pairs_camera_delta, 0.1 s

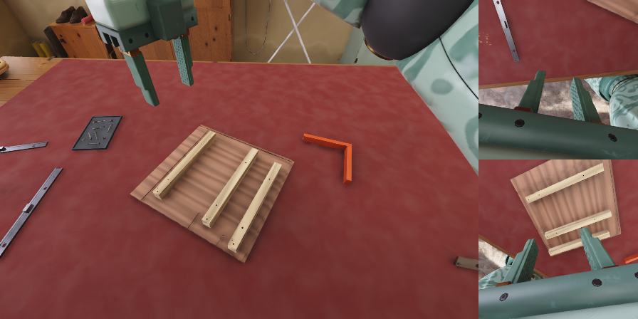R -107 -113 318, 0 64 77, 61 -61 51, 60. L -331 12 225, 0 64 77, 93 29 -24, 36. Base. Head -8 50. Camera 1198, 0 -64 -77

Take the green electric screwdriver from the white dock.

R: position x=+1 y=+0 z=+0 rotation rx=+0.0 ry=-0.1 rz=+0.1 | L: position x=+1 y=+0 z=+0 rotation rx=+0.0 ry=-0.1 rz=+0.1 | base forward=+1 left=+34 turn_left=+1.2 | head pan=+0.1 tilt=+0.0
